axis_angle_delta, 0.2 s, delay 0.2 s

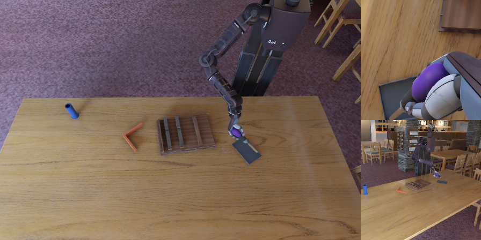R 538 -93 101, 43 77 -48, 21 -60 -77, 23, tips 13 22 104, 19 56 105, 6 58 104, -9 36 47, -18 35 42. Base. Camera 1162 -314 1180, -52 -9 -85, -21 98 2

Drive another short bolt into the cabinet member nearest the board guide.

position: -0.1 0.1 -0.1; gripper: 0.8; thumb: 0.1 1.5 -0.4; index: -0.1 -0.7 -0.2; middle: 0.0 -0.9 -0.3; ring: 0.0 0.0 0.0; little: 0.1 -0.1 0.1
base: 0.0 0.0 0.0
